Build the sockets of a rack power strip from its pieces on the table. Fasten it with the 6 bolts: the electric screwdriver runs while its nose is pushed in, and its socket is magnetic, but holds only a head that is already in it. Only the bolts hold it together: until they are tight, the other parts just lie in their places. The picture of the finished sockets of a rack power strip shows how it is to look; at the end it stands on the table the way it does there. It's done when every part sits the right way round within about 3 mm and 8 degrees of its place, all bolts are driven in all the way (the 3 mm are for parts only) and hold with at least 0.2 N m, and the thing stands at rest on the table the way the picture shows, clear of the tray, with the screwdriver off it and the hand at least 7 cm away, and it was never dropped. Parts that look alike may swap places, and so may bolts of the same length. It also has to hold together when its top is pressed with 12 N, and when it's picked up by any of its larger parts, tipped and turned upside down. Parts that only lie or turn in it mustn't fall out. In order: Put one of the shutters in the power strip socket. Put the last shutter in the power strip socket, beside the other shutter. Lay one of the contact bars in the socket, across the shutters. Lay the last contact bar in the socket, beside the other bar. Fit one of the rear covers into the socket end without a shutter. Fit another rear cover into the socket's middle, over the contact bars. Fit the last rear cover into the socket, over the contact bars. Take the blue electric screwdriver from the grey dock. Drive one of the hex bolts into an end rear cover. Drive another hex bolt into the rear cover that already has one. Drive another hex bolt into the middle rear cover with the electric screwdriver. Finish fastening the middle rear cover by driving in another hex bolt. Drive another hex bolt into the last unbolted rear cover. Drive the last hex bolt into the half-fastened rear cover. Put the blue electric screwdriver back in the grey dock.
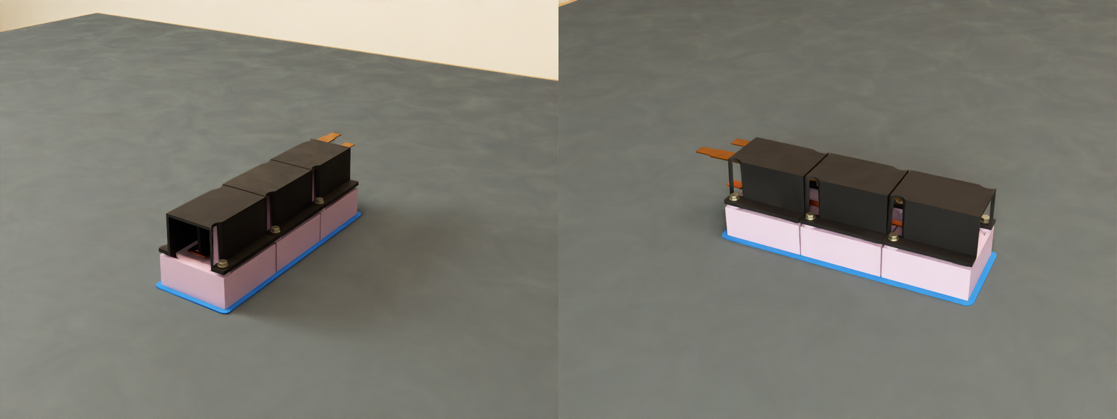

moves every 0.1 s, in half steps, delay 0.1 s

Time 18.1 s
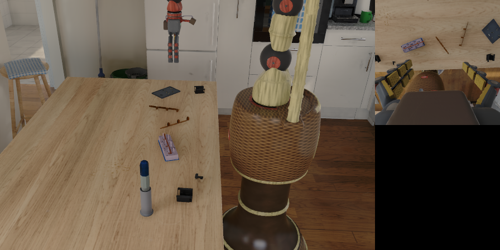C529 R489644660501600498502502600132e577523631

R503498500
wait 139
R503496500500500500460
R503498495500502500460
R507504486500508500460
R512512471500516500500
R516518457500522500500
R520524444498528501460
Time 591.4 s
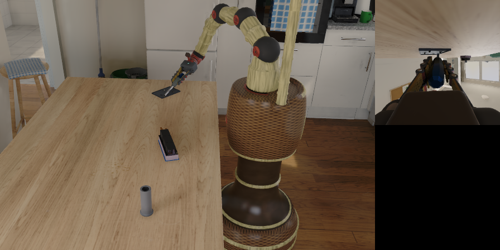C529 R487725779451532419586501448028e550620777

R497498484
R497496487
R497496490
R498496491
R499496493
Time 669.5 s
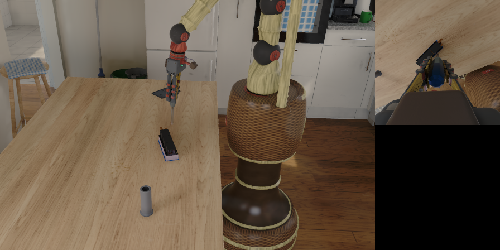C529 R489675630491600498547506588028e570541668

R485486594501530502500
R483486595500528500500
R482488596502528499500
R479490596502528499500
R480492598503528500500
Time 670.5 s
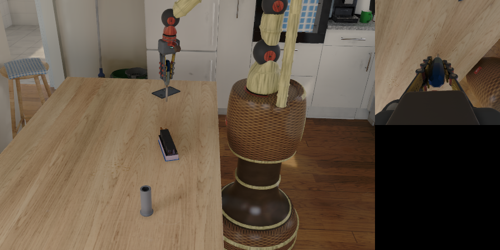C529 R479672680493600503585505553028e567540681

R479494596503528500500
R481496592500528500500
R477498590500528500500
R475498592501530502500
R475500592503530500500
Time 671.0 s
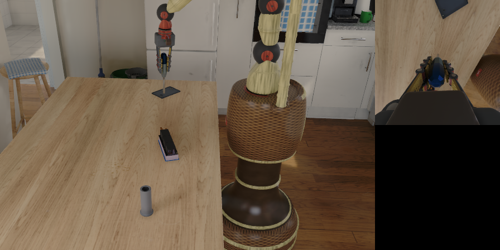C529 R473672704494600504596504529028e561542688

R474504590503528500500
R475506592500528500500
R476504596500528500500
R481502595501528502500
R484502592503528500500
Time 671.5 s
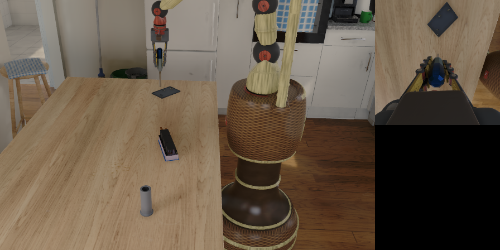C529 R466674731496600505600504500028e551547698

R481504592503528500500
R477508593500528500500
R477512593500528500500
R479512593501528502500
R481512589501528502500
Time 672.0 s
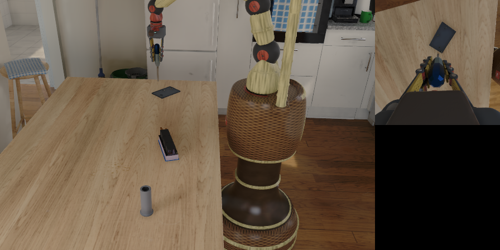C529 R461677754498600505597503477028e542555711

R482516584501528502500
R482520575503524500500
R483520570503520500500
R488514554501516502500
R493506535501512502500
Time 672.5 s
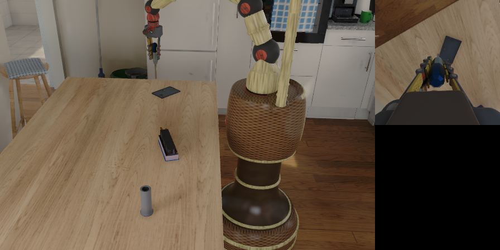C529 R456682775500600505590502456028e534565722

R499498517
hold
hold
R500496497
hold
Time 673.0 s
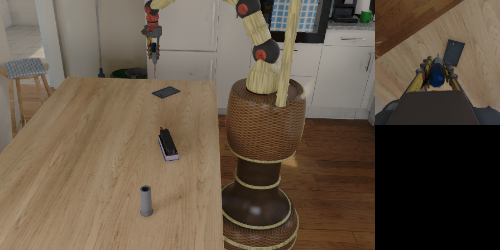C529 R455683778499600506588503453028e533566724

hold
hold
R503492497
hold
hold
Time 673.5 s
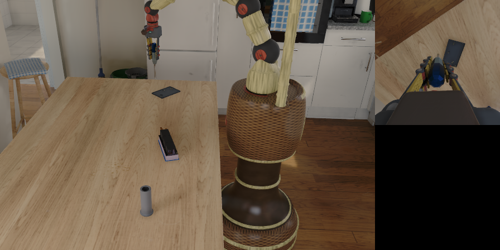C529 R455684778499600506588503453028e533566724

hold
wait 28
R504494492500496500500
R507496486500488500500
R514500473500474500500
R518504459500458500500
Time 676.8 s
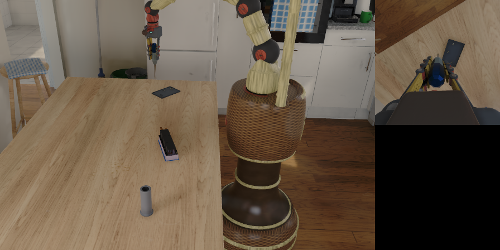C529 R456684776499600505592503462028e534565722

R522508445498444501500
R525512437498434501500
R528518434499430498500
R525520434499428498500
R524524438499434498500
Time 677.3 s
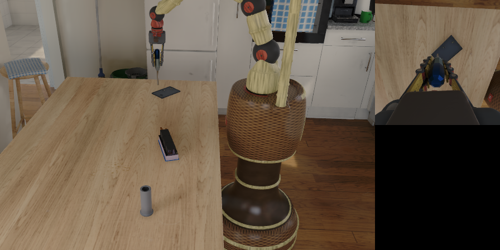C529 R462689761496600503598503520028e539559715

R519524445498442501500
R515520456497456500500
R511512470499470498500
R506504482500482500500
R504498492
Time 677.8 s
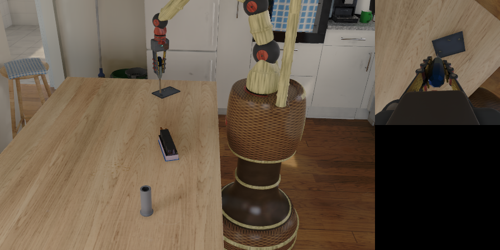C529 R464695751496600501584503554028e540559712

hold
hold
hold
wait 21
R503496497
R505500496
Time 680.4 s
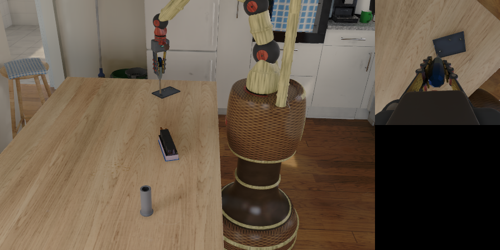C529 R464695751495600501584504554028e540558712

R505502493
R504504492
R505504493
R508504494
R508502494
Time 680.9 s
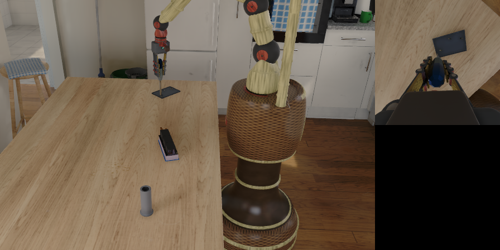C529 R465698750495600501584503554028e540559711

R505502493
R502502493
R503502495
R503502497
R503502497
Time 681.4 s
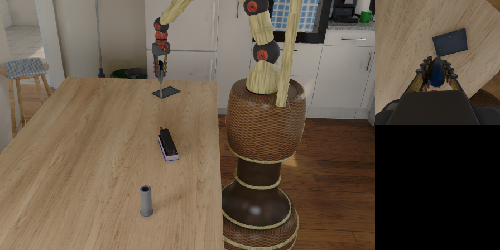C529 R466699749495600501584504554028e539559711

R503494497
hold
hold
hold
hold
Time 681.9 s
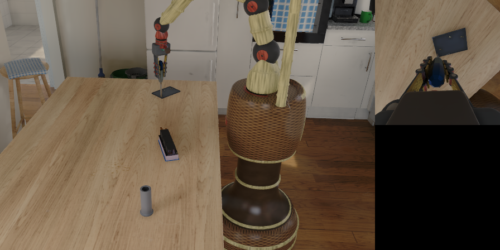C529 R466699749495600501584504554028e539559711

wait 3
R503496497
hold
R502498499500502500500
R502498499500506500500
R503498503500518500500
R504498507500536500500
R505500512500556500500
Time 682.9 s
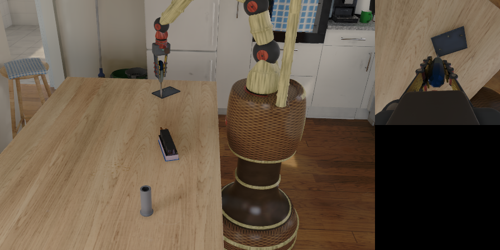C529 R466699749495600501591504542028e539560712

R509500514500572500500
R517500511502576499500
R525502508502572499500
R523502502502554499500
R517502496502534499500
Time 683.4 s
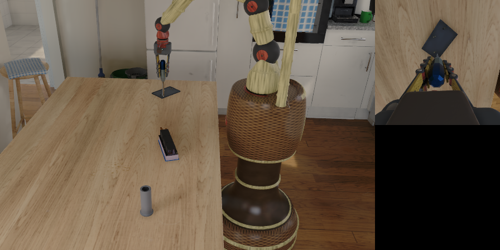C529 R470700752497600504598504482028e540559712

R511500491502516499500
R505500488
R504496489499500498500
R503494495
R507492502493502501500
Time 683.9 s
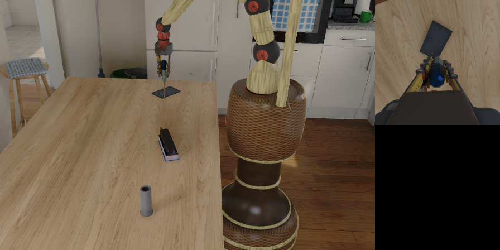C529 R471699751497600505597504475028e541559711

R510488512487506503500
R510490531478512508500
R515494545469518510500
R521502553462522514500
R525506552460522518500
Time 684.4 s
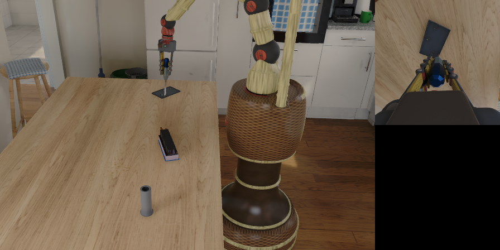C529 R475699759490598483592503462028e543561723

R529512549460520521500
R530514548460514521500
R529520546460508521500
R526528546461504522500
R525536545461502522500
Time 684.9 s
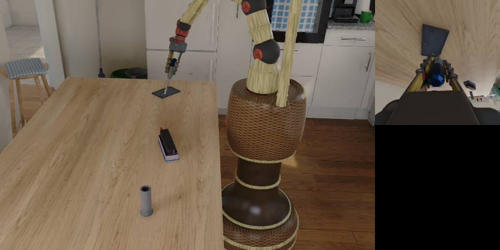C529 R481705771470581450587502451028e548575746

R525536542461500522500
R522538539461500522500
R518540534461502522500
R515544530463502521500
R513546525466502521500
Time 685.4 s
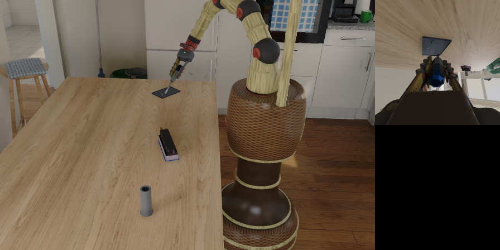C529 R486717782456551426587501450028e550604769

R510538518473502518500
R508522509479502512500
R504506502490500506500
hold
R502496499
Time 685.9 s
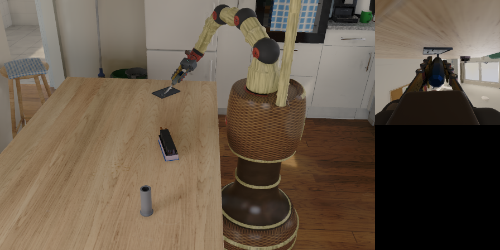C529 R487723784452534419586501449028e552621776

hold
hold
hold
hold
hold
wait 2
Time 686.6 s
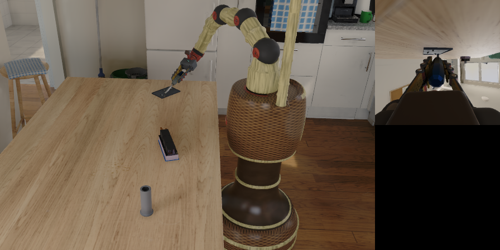C529 R487723785452535419586501449028e552621776

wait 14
R503496495
R504496492
R502498487
R503498485
R502500480
R500500482
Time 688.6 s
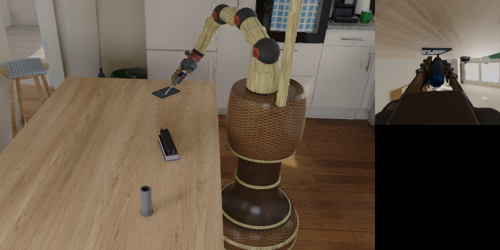C529 R487724782452535419586501449028e551620776

R497498481
R496496483
R496496483
R494498484
R496498485
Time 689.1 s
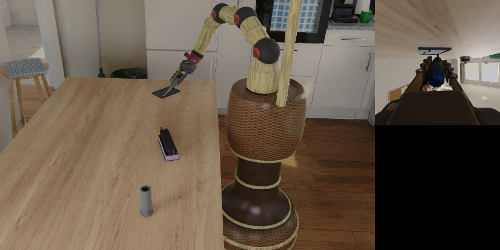C529 R486724778452534419586501449028e550619774

R497498490
R498498491
R499498493
hold
hold
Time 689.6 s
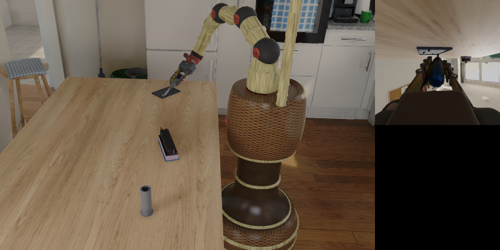C529 R485724776452534419586502449028e549619774

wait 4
R499498493
hold
R498498494
R498498491
hold
R497498490
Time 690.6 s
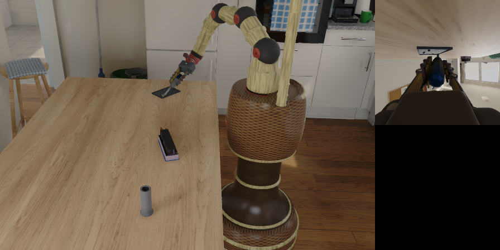C529 R485724776452534419586501449028e549618773

R497498490
R497498490
R497498490
R498498488
R498496488
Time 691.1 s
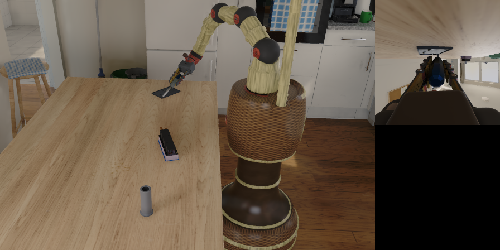C529 R484724775452534419586502449028e548618773

hold
hold
hold
R500496494
R503494497
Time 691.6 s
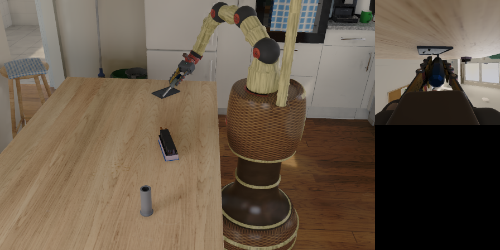C529 R484724775452535419586502449028e549617773

R504494502
R506494508
R509492516
R508490525
R510490528
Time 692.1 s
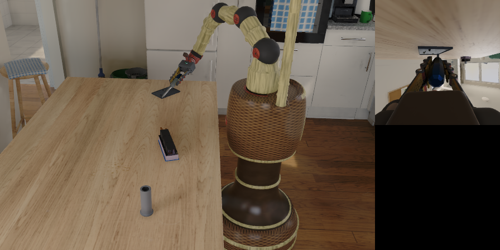C529 R485724778452535419586501449028e550619774

R512492527
R511492522
R507494515
R504494507
hold
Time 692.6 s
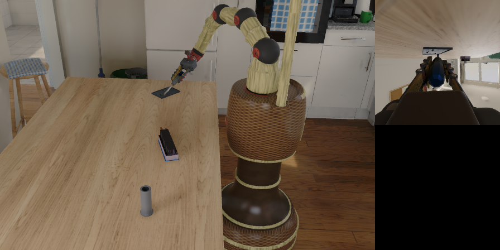C529 R487723784452535419586501449028e551621776

hold
hold
hold
hold
hold
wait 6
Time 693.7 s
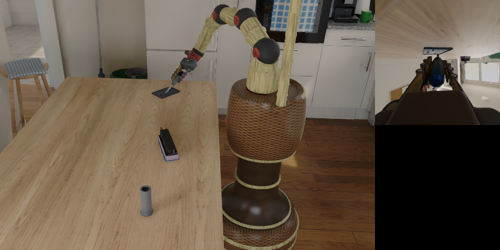C529 R487723784452535419586501449028e551621776

hold
hold
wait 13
R503490497503500500500
R502482496506500498500
R498468491513500494500
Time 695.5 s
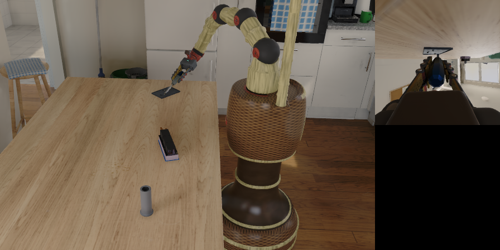C529 R487722784452536420586502449028e552618776

R495456488521500488500
R491444477527498485500
R488438461530492485500
R483436446527486488500
R483438436523480491500
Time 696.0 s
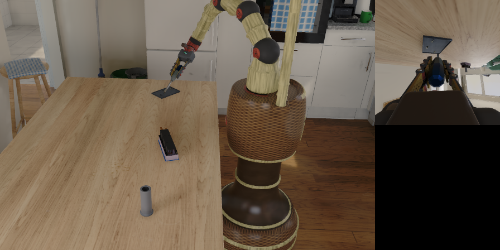C529 R484709776461559430589503454028e549592762

R484446422519474492500
R488448411516470494500
R488450403515468496500
R487452398516468497500
R487456398516468497500
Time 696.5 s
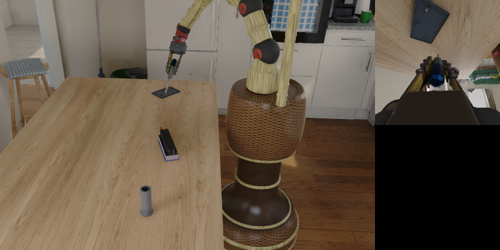C529 R480698756480572433597504476028e543574742

R490460398516470497500
R493464399516470500500
R494464397516470500500
R496464396514470501500
R494466397515470503500
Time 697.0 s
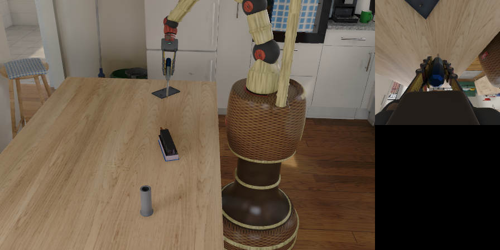C529 R478689729499582443600504505028e542561720

R494470397514470504500
R497470398514470504500
R502474397514472504500
R506476395514472507500
R507482394514472507500
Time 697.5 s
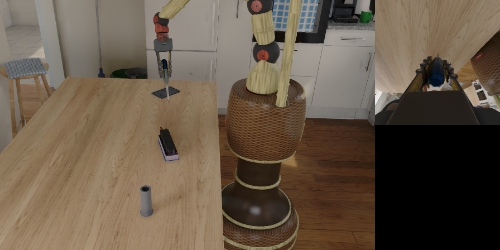C529 R476683702510590457595505532028e546552700

R507484394514472507500
R507484394512472508500
R507482394511470509500
R510484394511472509500
R510486394512472511500
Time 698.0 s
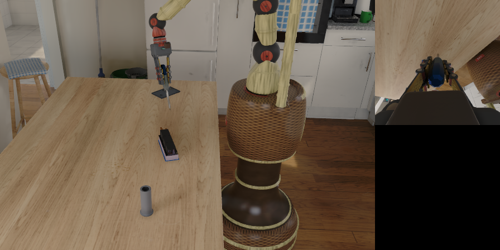C529 R478679674513595473582505557028e552547684

R514490396510472512500
R517492399509470511500
R520494402508470512500
R523494400508470512500
R527496399507470515500
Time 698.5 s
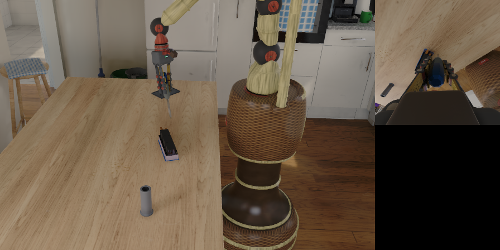C529 R481678646508599486563506578028e558545671

R531498398507470515500
R534502401504470515500
R535508405504470515500
R533514415504472515500
R529514423503474513500
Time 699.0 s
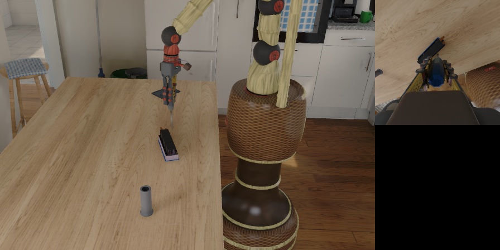C529 R489680619497600495538506592028e564545661

R523510441501480510500
R516506460501486507500
R510500481
R506496495498498501500
hold
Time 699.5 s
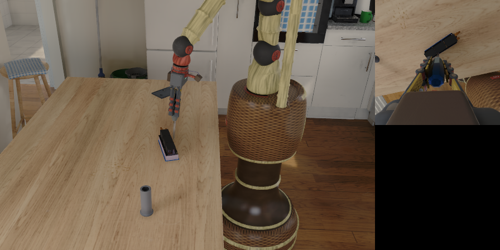C529 R493683607490599496525506597028e565546656

hold
R501496502
hold
hold
hold
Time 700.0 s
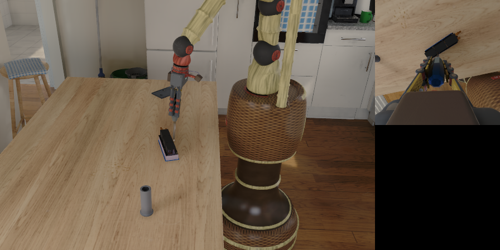C529 R493684607490599496525507597028e565546656

hold
hold
hold
hold
hold
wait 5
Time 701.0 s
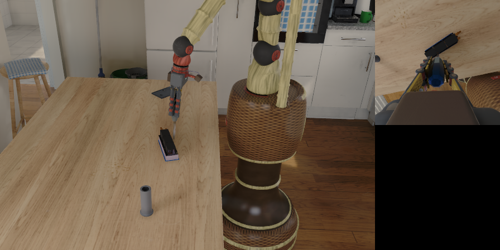C529 R493683607490599496525507597028e565546656

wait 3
R504498505
R504502507
R504510507
R502518506
R501522504
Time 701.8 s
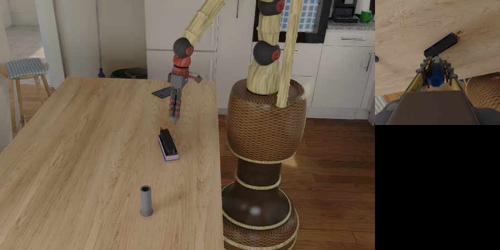C529 R493687608490599496525507597028e564547656

R498516501
R498508501
R501504502
hold
hold
